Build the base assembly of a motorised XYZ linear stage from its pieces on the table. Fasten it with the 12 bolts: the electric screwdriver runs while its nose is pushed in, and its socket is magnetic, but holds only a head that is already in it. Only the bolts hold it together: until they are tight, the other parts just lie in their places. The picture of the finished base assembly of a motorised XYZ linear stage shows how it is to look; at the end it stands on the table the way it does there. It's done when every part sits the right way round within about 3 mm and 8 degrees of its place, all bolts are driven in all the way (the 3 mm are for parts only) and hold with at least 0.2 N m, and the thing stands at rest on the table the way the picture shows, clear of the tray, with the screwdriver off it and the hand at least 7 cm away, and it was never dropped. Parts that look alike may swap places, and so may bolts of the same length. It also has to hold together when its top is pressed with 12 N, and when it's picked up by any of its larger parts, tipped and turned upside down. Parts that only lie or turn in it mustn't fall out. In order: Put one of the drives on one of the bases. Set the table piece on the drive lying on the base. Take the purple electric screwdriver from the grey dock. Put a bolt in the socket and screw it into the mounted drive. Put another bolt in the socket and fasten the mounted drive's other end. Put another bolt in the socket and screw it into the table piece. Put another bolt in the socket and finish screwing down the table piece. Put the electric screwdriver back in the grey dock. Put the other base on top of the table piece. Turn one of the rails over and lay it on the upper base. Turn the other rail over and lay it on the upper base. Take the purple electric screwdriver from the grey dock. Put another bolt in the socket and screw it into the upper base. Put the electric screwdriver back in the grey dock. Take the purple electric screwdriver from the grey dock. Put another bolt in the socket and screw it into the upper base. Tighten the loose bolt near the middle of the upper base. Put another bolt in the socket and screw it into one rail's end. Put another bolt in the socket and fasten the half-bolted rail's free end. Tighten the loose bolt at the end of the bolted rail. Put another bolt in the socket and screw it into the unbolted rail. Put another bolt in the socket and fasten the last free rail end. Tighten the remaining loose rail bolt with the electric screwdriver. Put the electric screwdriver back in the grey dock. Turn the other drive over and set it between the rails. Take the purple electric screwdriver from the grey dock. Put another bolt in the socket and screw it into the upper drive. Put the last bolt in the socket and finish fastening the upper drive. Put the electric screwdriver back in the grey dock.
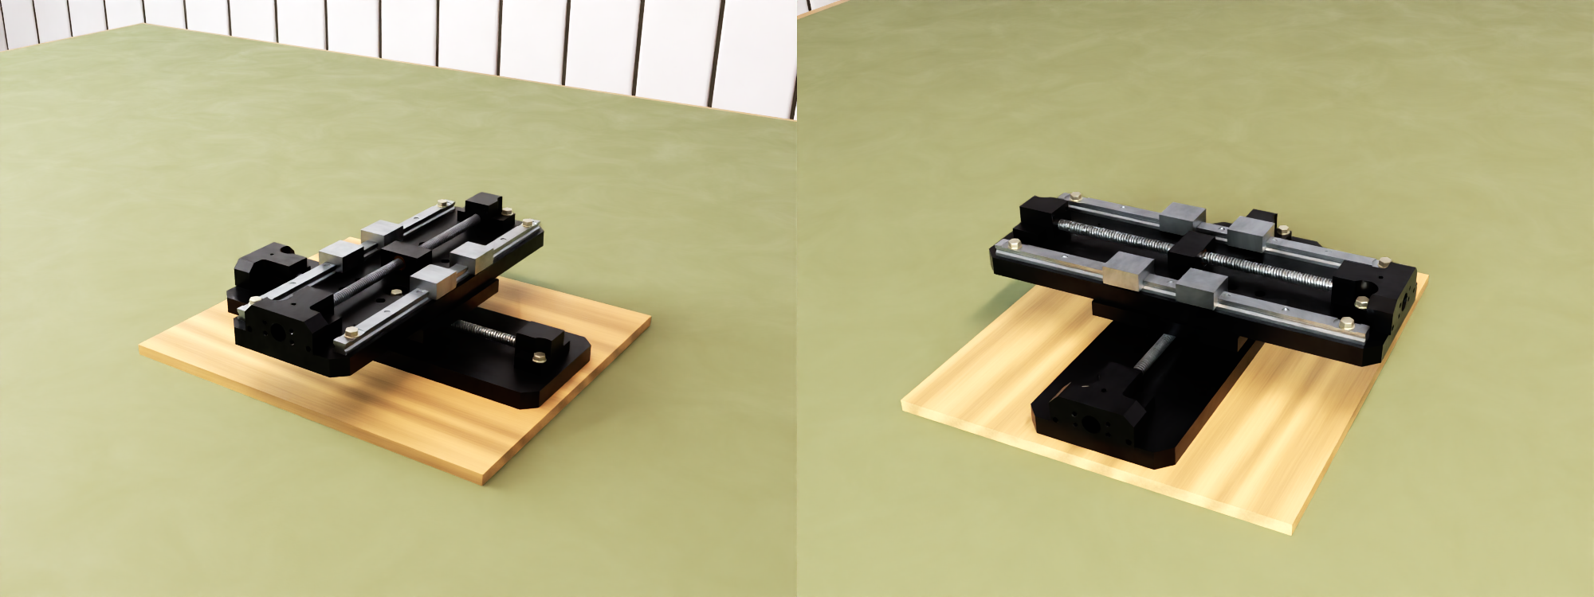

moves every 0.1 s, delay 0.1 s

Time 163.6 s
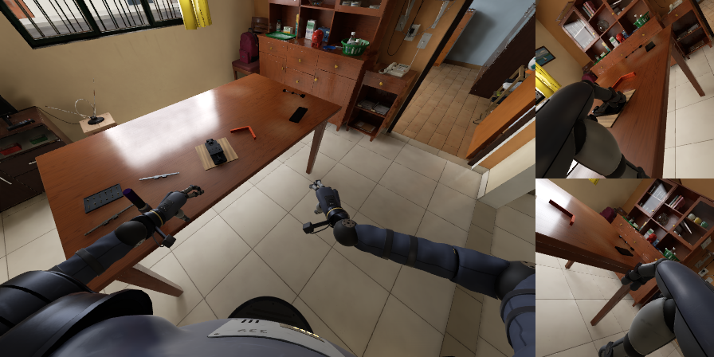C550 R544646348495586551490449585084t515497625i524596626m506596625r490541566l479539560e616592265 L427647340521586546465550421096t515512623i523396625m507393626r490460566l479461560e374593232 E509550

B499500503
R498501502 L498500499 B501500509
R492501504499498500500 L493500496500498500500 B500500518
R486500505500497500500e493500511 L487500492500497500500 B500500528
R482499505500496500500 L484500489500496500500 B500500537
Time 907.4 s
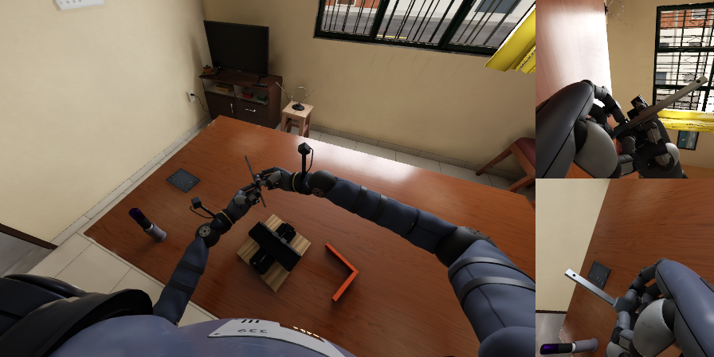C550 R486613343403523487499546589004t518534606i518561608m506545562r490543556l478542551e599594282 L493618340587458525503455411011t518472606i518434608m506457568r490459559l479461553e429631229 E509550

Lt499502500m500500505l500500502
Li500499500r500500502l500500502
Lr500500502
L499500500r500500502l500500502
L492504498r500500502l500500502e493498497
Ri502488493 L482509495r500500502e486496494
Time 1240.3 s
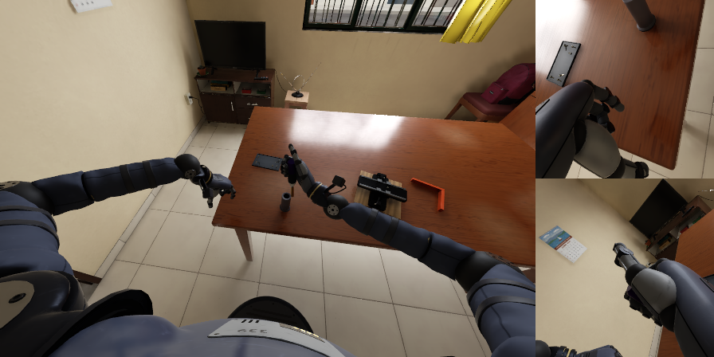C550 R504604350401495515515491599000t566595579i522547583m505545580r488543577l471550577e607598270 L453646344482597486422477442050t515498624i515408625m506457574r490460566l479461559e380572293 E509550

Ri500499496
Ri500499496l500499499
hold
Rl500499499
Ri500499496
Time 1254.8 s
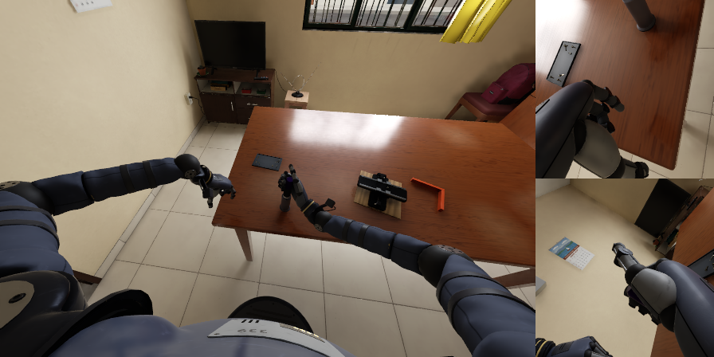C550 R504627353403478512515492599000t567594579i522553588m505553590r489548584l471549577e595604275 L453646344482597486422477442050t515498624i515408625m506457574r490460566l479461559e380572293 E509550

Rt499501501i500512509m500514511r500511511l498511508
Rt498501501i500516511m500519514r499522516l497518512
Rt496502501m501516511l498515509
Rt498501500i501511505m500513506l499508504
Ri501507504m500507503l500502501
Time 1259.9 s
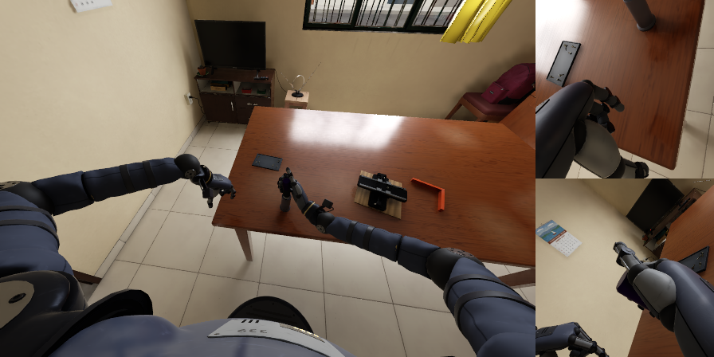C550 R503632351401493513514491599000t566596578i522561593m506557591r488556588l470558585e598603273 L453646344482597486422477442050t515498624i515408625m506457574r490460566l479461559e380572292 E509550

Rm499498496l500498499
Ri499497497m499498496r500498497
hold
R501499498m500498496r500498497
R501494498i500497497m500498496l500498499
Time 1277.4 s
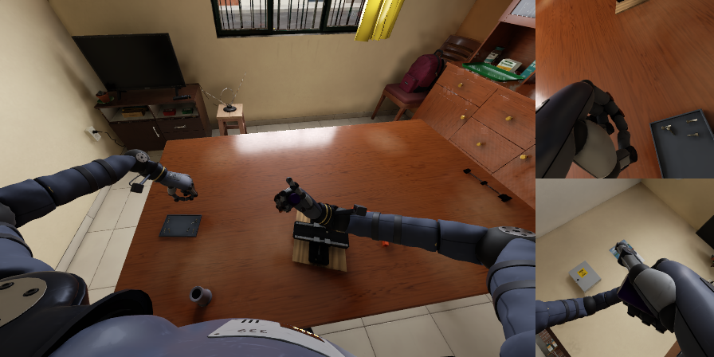C550 R503597307417480448459458581000t564597578i522539583m505536577r489535573l472542573e610584278 L418648345496599485403493478000t518463603i520449603m506457572r490460564l479461557e373570282 E509550

R496502457506480511500l500500498 L470513502497511497500t499505504m500500502e512510515
R496501461505482510500r500501495 L480508501498507498500m500500501r500500501l500500501
R497500469504486508500 L489504501499504499500
R498500480503490506500
R499499489502494503500l500500498 L499500499
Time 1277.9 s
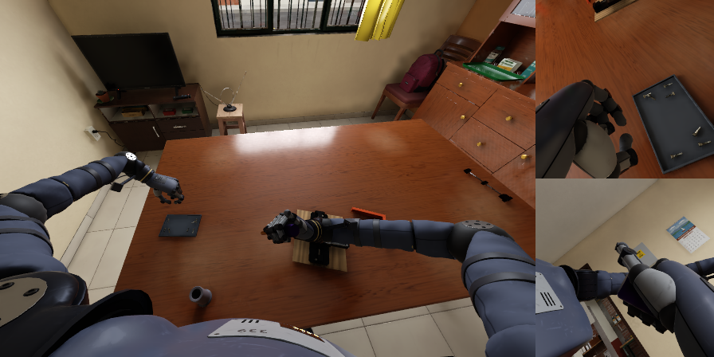C550 R502598282447473419442441557000t564597578i522538583m505536577r489535572l472541573e603589282 L402655346501598481400500497003t517466607i518440608m506457574r490460566l479461559e378575288 E509550

hold
hold
R500500500501500501500
hold
hold
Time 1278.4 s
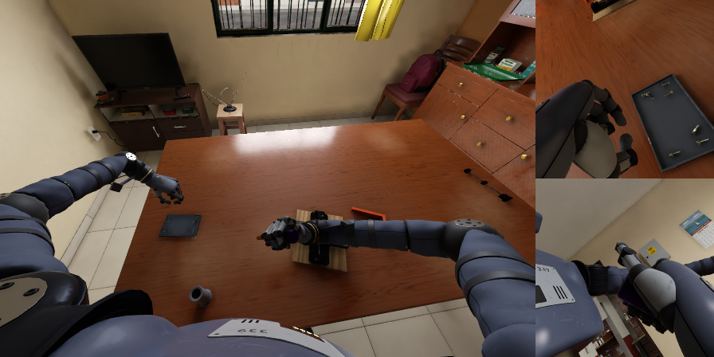C550 R502598279453473416441439553000t564597578i522538583m505536577r489534572l472541572e601590284 L402655346500598481400500498003t517466607i518440608m506457574r490460566l479461559e378575288 E509550

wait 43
Li500499500
L507501491500492500500
L517503480500482500500
L521506473501477501500
L522509471501476500500
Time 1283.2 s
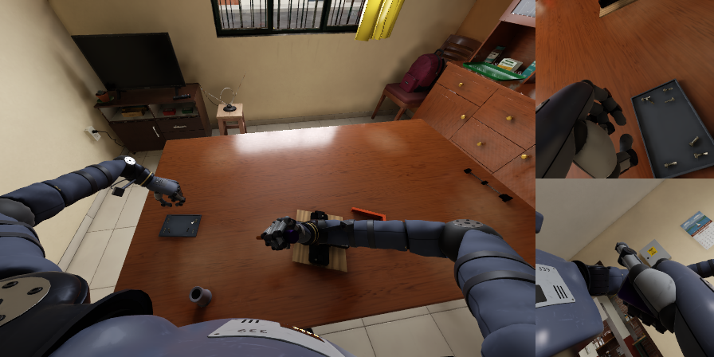C550 R502598279453473416442438553000t564597578i522538583m505536577r489534572l472541572e600590283 L405656342502598481401499486004t517467607i518439608m506457574r490460566l479461559e373573282 E509550

L519515474500478500500
L516520480500482500500
L511518487500488500500
L506512492500493500500
L503506496
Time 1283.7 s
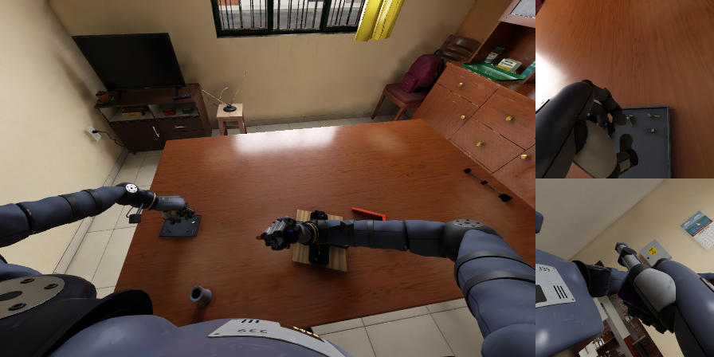C550 R502598279453473416442438553000t564597578i522538583m505536577r489534572l472541572e600590284 L414664330508598483412498452004t517467607i518439608m506457574r490460566l479461559e367568271 E509550

hold
hold
hold
hold
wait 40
L502504497500502499500
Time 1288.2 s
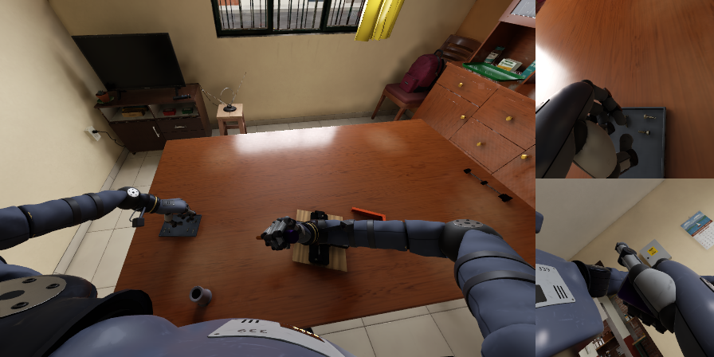C550 R502598279453473416442438553000t564597578i522538583m505536577r489534572l472541572e600590284 L415665330508598483413499450004t517467607i518439608m506457574r490460566l479461559e367569271 E509550

L505511492500506499500
L505514491500506499500
L503513494501504500500
L502511497501502500500
L500509498500501500500
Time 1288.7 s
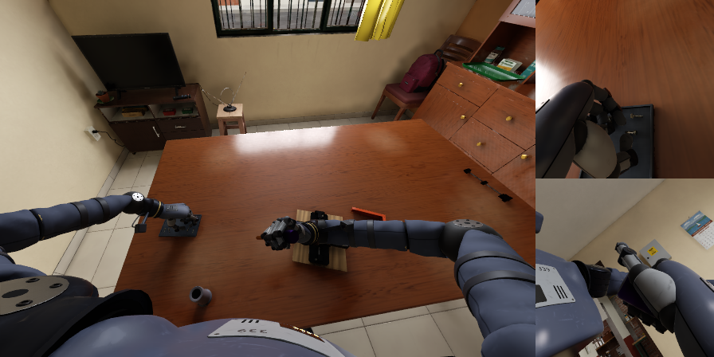C550 R502598279453473416442438553000t564597578i522538583m505536577r489534572l472541572e600590284 L417670327508598483410500457004t517467607i518439608m506457574r490460566l479461559e369572272 E509550

L499505500
hold
L501501500
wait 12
L501502499t501501500
hold
Lt500499500i500501500
L500502499t500498500i500502500m500500499r500500499
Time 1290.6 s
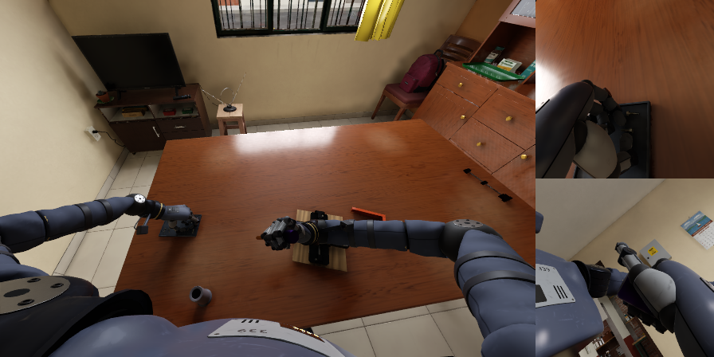C550 R502598280453473416442438553000t564597578i522538583m505536577r489534572l472541572e600590284 L417673327508598483410500457004t518467606i518439607m506457574r490460566l479461559e369574272 E509550

Lt500495499i500504499m500500497r500500497l500500498
L500503499t501494498i501505498
R500499500 Lt500495498m500500497r500500497l501500497
Li500503499m500500497r500500497
Lt500498500i500502500m500500497l501500497
L500502499i500502500m500500497r500500497
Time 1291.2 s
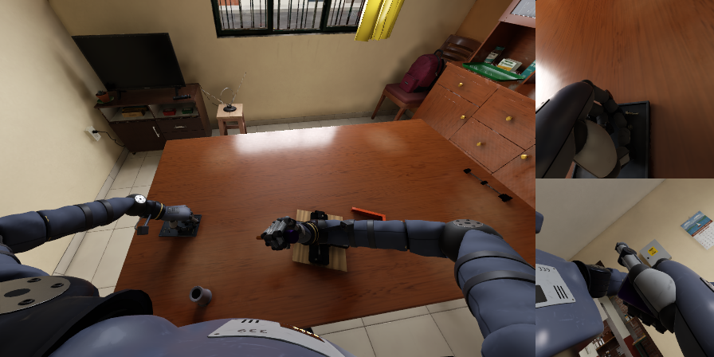C550 R502598279453473416442438553000t564597578i522538583m505536577r489534572l472541572e600590284 L417673327508598483409500457000t518460603i519445605m506457570r490460562l480461556e369574273 E509550

Lt500498500m500500497l500500498
L500503499i500503500m500500497r500499497l500500498
Lt500497500m500500497
Lr500499498l500499498
Lm500499498
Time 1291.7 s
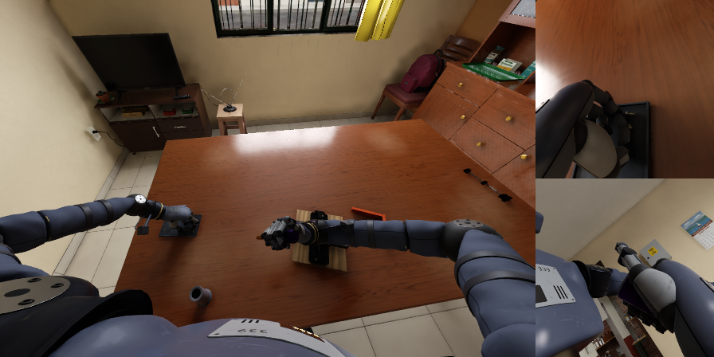C550 R502598280453473416442438553000t564597578i522538583m505536577r489534572l472541572e600590284 L417673327508598483410500457000t518460604i519446605m506457565r490459558l479461553e369574273 E509550

Lt500496499r499499499
Lm500499499r499499499l500499499
L499503499i500503499m500499499
Lr500499499l500499499
Ll499499500
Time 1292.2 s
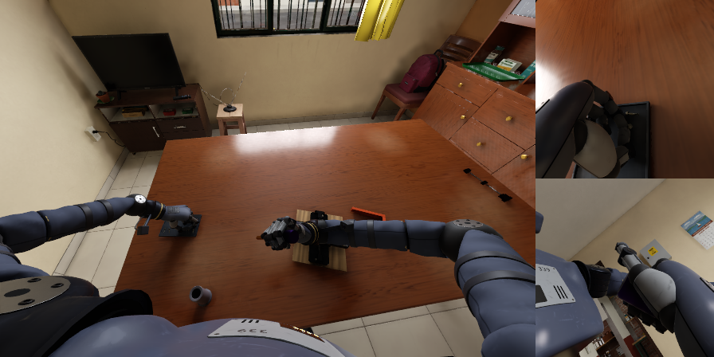C550 R502598280453473416442438553000t564597578i522538583m505536577r489534572l472541572e600590284 L417673327508598483410500457000t518459604i519446606m506455563r490458556l479459551e369574273 E509550

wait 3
Ll501500500
hold
Le502527477
hold
L497502498i501504499
L496499498
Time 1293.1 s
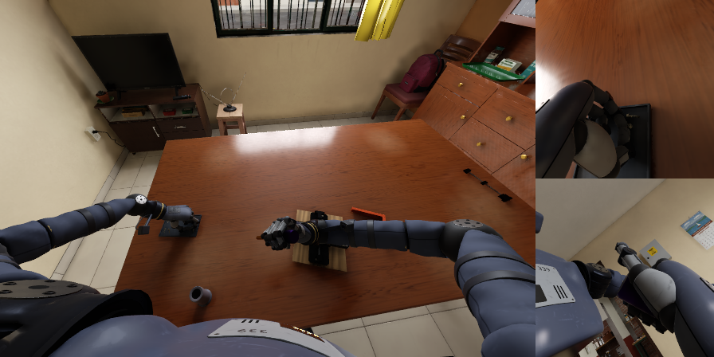C550 R502598280453473416442438553000t564597578i522538583m505536577r489534572l472541572e600590284 L417673327508598483410501457000t518459604i519446606m506455562r490457556l478458551e370580268 E509550

L499496499
L500492499
L500489500t500495498i500504498
L500491500i500505497
L501495500t501495498
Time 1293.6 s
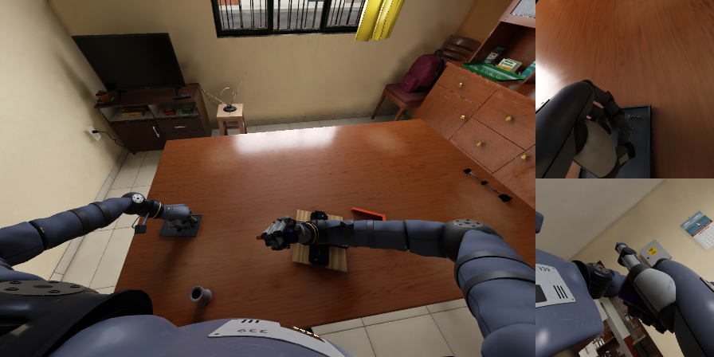C550 R502598279453473416442438553000t564597578i522538583m505536577r489534572l472541572e600590284 L417670326508598483410500457000t518459605i519446607m506455562r490457556l478458551e369578266 E509550

Li501505497
hold
hold
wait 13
L500499500
R498500500 L500495500
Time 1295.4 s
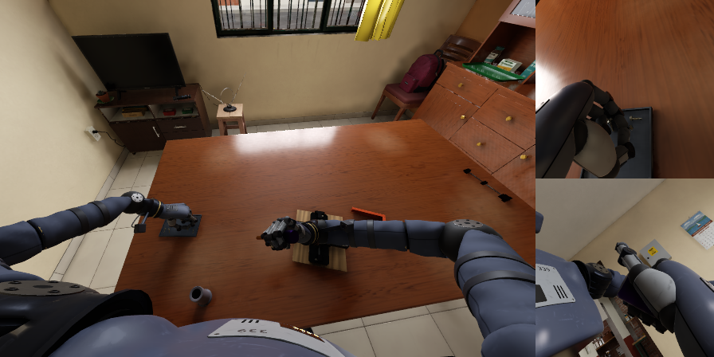C550 R502598279453473416442438553000t564597578i522538583m505536577r489534572l472541572e600590284 L417669326508598483410500457000t518459605i519446607m506455562r490457556l478458551e369578266 E509550

R496501500 L500491501
R494502500 L502489503498499499500
R492502500 L504487505495497497500
R490503501 L506486507493496496500
R488504502 L506485509492495496500
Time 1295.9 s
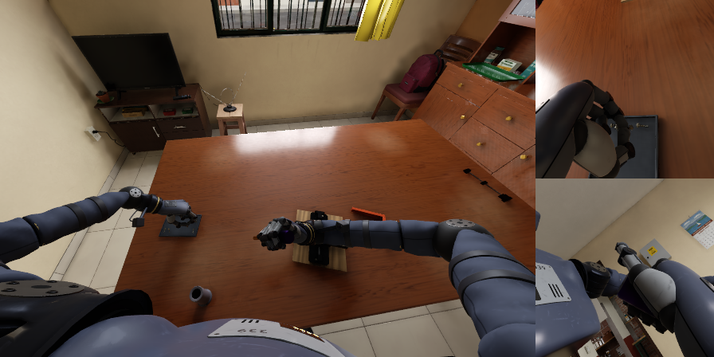C550 R500599280453473416442438553000t564597578i522538583m505536577r489534572l472541572e598591284 L418665327510597480410500456000t518459605i519446607m506455562r490457556l478458551e368576267 E509550

R487504502 L507484510491494496500
R487504501 L508484511490494495500
R487504501 L510486509490494494500
R488504501 L511489506490494494500
R488504502 L512493502490494495500
